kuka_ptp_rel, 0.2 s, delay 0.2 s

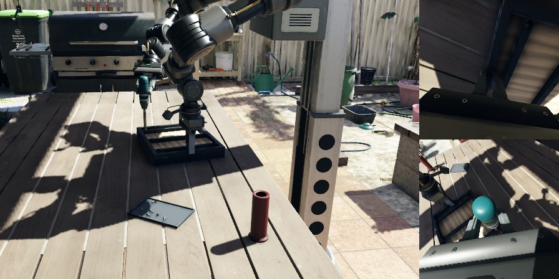R joints 74 34 -110 96 -14 1 -112, 544 -52 197, 19 75 -63, 97 -24 1, 36. L joints 66 23 -112 102 -63 -28 1, 384 166 46, 0 0 -100, 25 -97 0, 13. Torso joints 864. Base. Camera 453 1439 543, -10 -93 -34, -99 10 2

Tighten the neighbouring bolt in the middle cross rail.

R: PTP_REL {A1 0.00, A2 -0.02, A3 0.00, A4 -0.06, A5 0.00, A6 0.06, A7 0.00}
R: GRIP(0.4)
L: PTP_REL {A1 0.01, A2 -0.01, A3 0.01, A4 -0.05, A5 0.00, A6 0.04, A7 -0.03}
L: GRIP(0.0)
